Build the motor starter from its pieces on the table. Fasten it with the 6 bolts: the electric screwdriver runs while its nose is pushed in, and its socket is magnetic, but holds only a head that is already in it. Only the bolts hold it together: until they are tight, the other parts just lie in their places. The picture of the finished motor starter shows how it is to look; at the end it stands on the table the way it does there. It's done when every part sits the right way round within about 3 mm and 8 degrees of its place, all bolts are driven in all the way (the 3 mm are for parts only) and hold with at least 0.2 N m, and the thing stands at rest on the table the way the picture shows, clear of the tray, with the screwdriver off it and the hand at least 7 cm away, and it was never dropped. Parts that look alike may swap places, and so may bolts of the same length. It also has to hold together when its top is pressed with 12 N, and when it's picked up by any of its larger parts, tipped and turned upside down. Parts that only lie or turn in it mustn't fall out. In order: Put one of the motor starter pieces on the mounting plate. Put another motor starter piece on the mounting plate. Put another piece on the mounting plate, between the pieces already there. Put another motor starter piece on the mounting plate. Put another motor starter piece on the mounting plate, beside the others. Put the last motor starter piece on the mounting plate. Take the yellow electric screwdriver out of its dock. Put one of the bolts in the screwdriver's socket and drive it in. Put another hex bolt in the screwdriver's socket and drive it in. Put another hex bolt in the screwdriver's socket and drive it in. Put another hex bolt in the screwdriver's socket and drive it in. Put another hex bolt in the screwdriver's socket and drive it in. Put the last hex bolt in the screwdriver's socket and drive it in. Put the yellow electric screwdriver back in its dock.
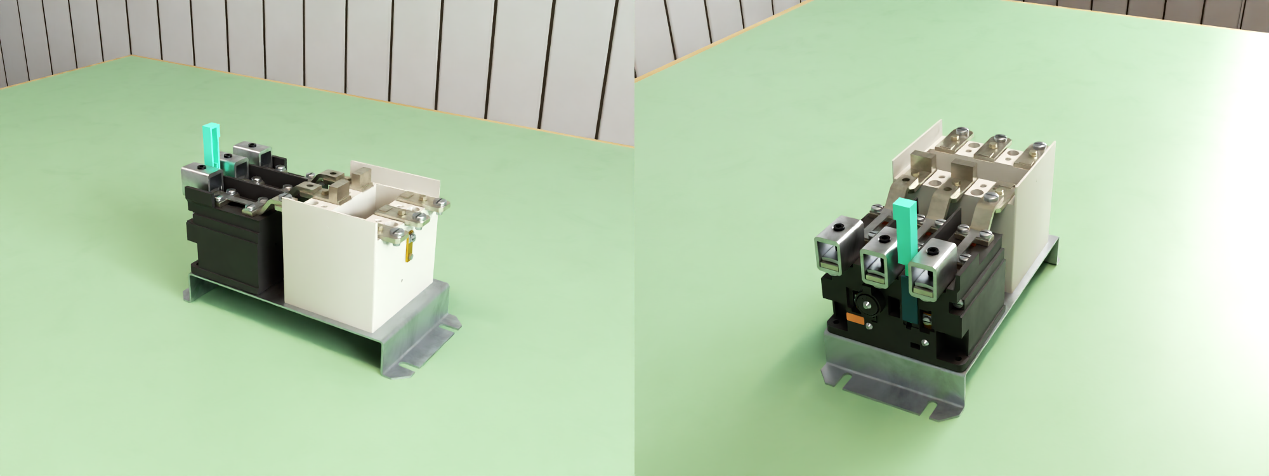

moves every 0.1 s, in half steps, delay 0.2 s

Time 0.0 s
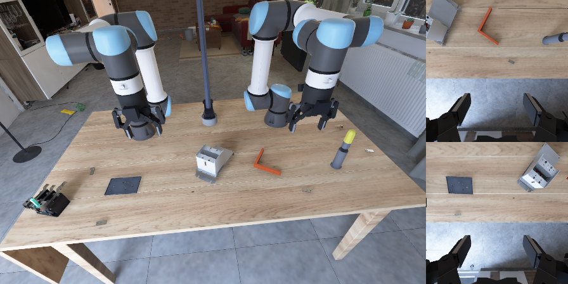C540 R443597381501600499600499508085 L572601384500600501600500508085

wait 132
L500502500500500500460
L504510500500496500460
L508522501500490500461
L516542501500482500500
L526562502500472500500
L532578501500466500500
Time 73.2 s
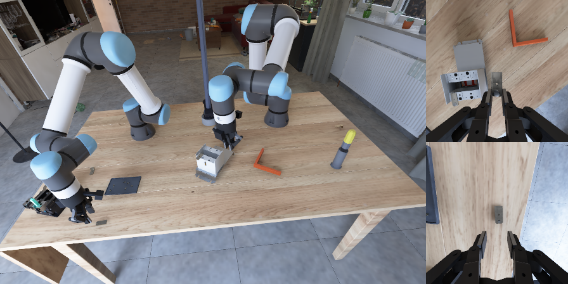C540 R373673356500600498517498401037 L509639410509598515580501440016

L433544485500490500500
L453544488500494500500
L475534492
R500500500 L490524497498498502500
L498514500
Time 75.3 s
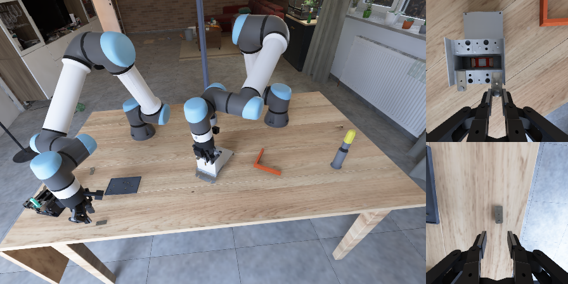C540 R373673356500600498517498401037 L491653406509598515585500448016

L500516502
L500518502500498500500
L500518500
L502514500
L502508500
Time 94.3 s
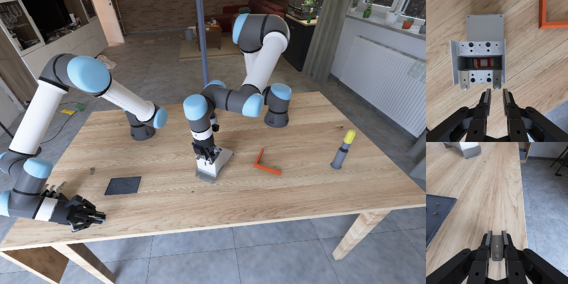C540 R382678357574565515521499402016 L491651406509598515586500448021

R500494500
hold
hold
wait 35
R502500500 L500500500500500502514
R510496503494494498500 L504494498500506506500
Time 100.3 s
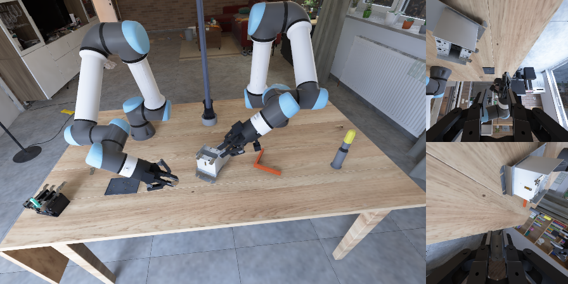C540 R458653380577563509548434558016 L503629393422562494508501400035

R584476529446462492500
R584478527448462492500
R584476527448462492500
R578478524452464492500
R568480522456470492500
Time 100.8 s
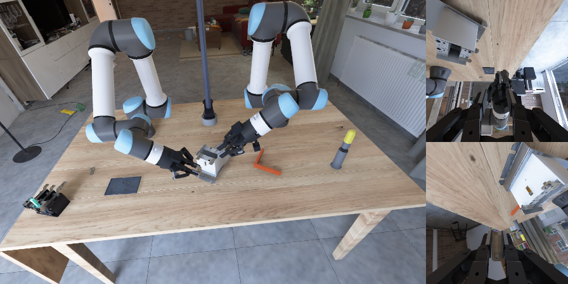C540 R481647388578562507515470594016 L503629393422562494508501400035

R549486516468478495500
R529490510480486496500
R514496503
R504500500498498500500
R498500500500500500500
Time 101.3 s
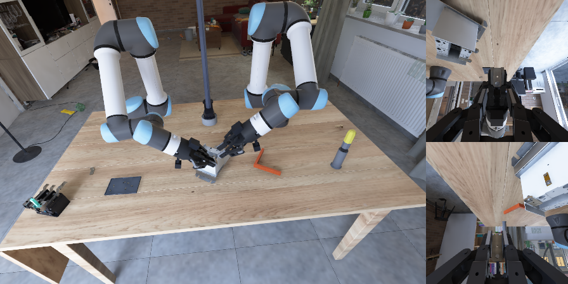C540 R495642393579561506493500600016 L503629393422562494508501400035

R498500500
hold
hold
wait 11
L498500500500500500492
L496504500
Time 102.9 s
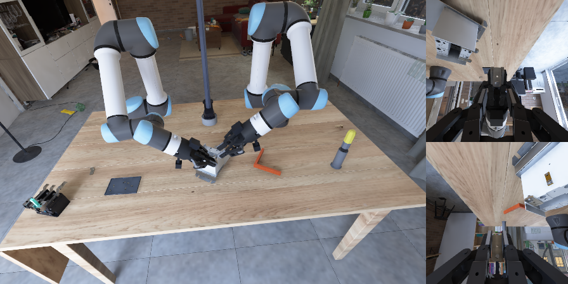C540 R495642393579561505493501600016 L503629393422562494508501400035

L492506499
L486512499498500502500
L480514498
L480514498
L482510499
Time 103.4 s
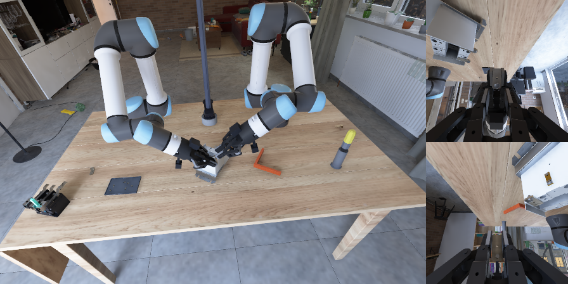C540 R495642393579561505493501600016 L501631393422562494508500400027

L488510499
L492506499
L496502500
hold
hold
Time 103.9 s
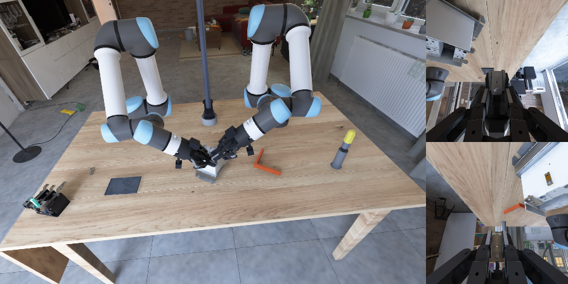C540 R495642393579561505493501600016 L497634393421562494508500400027

L500502500500500500473
hold
L500500500
hold
hold
hold
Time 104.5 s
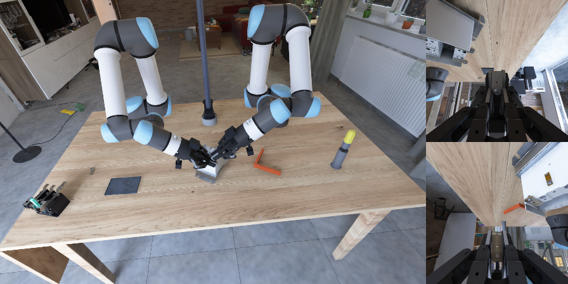C540 R495642393579561506493500600016 L497634393421562494508500400017

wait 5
R500500500500500500515
hold
hold
hold
R498498500
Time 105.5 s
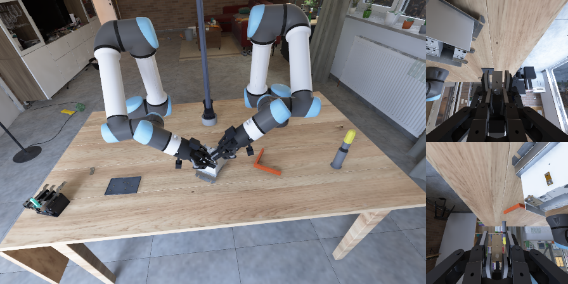C540 R495642393579561505493500600032 L497634393421562494508500400017

R490492499
R480484498
R470476498
R464472497
R468476497
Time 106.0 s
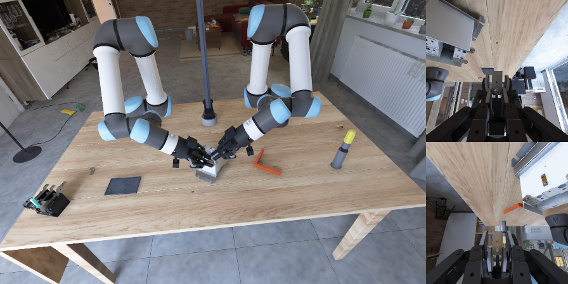C540 R492640392579561505493500600032 L497634393421561494508500400017

R480482498
hold
R498498500
hold
hold
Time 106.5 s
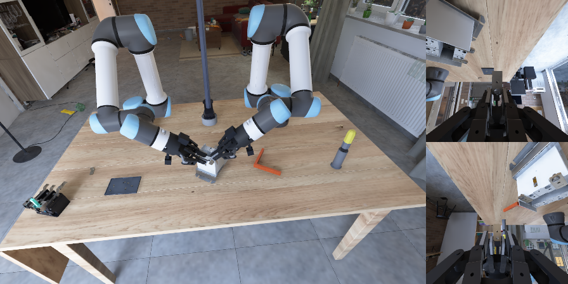C540 R486636392579561505493500600032 L497634393421562494508500400017

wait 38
R500500500500500500496
R490502501504504502500 L498502502504498494500
R478506504510508505500 L494506505511496489500
R455510510519516510500 L489510511520490480500
R434514517527524514500 L487516517530484470500
R416516521535532517500 L482518521537478461500
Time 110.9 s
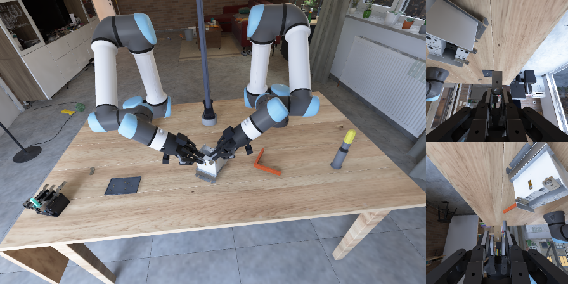C540 R483637393578563505497495600028 L496635394425566496510505401017

R408522525539536519500 L480520524540476453500
R402524526540540521500 L478520524538472451500
R400524526538540523500 L480520524534470449500
R400524524538542523500 L478520524532468448500
R402526524536542521500 L478520524530468448500
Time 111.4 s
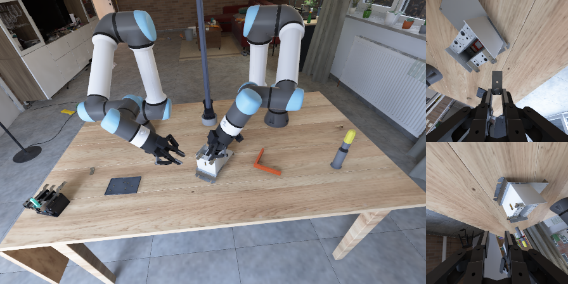C540 R459642399568573504532465588028 L491640400455589509539528412017

R400526526534544521500 L480520524526468446500
R400524526532546523500 L478520524522468446500
R402524526532546523500 L478522522520470447500
R402524526532548523500 L480526520518470449500
R402524526528550522500 L485528515511476459500
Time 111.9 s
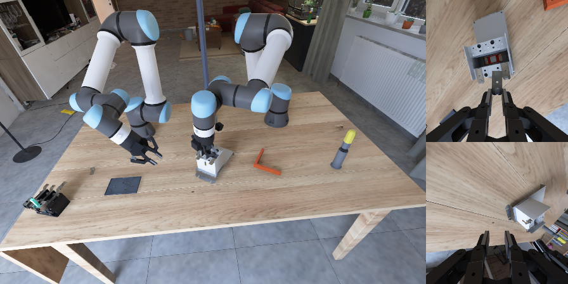C540 R432648406556583502570451553028 L486645406497597524575518436017

R402522524526550522500 L489530511506484472500
R400522524526550522500 L494528505503492484500
R400522524524550522500 L498522502
R400524524522552522500 L500512502
R402524524520552520500
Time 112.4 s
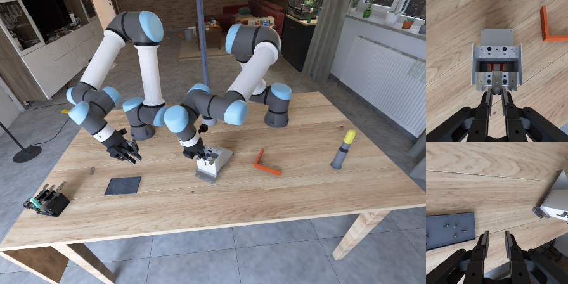C540 R405655413542591502591458502028 L483652409519593533587499450017

R402522524518554520500
R400522524516554521500
R398522526516554521500
R397522528514556521500
R400522526510556521500
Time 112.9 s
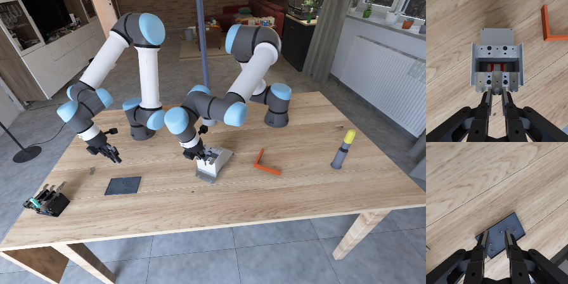C540 R379661420527596501584477451028 L483653410519593533587500450017

R400524524508556521500
R398524524508558521500
R402524526506556521500
R406522525504554520500
R416518521503548518500
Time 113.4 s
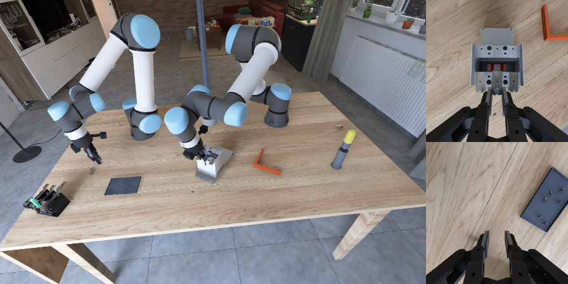C540 R352667427511599499549494413028 L483653410519593532587500450017

R436514517501536512500
R457508511501524510500
R478504504502512506500
R492502501500504504500
hold
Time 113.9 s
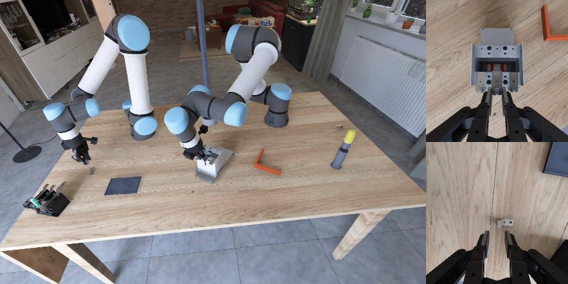C540 R335671432500600499518499402028 L483653410519593532587500450017

hold
hold
hold
R498500500
hold
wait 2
